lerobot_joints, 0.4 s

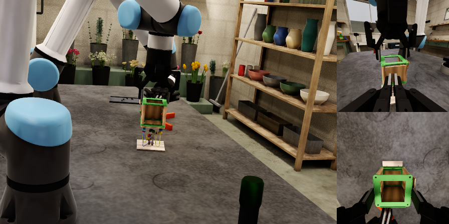R joints 35 7 112 119 89 -43, 390 -24 161, 0 2 -100, -98 22 1, 74. L joints 1 26 113 62 24 12, 427 58 132, -41 -91 -9, -91 41 0, 3. Camera 67 -1169 439, 30 92 -26, 95 -28 10
{"right_j1.pos": 34.5, "right_j2.pos": 6.6, "right_j3.pos": 111.6, "right_j4.pos": 118.9, "right_j5.pos": 88.8, "right_j6.pos": -43.0, "right_grip.pos": 87, "left_j1.pos": 0.9, "left_j2.pos": 26.2, "left_j3.pos": 112.5, "left_j4.pos": 61.6, "left_j5.pos": 23.5, "left_j6.pos": 11.7, "left_grip.pos": 4}

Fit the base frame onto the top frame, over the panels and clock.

{"right_j1.pos": 34.5, "right_j2.pos": 6.6, "right_j3.pos": 111.9, "right_j4.pos": 119.3, "right_j5.pos": 88.6, "right_j6.pos": -32.0, "right_grip.pos": 75, "left_j1.pos": 0.9, "left_j2.pos": 26.2, "left_j3.pos": 112.6, "left_j4.pos": 61.7, "left_j5.pos": 23.5, "left_j6.pos": 11.8, "left_grip.pos": 8}
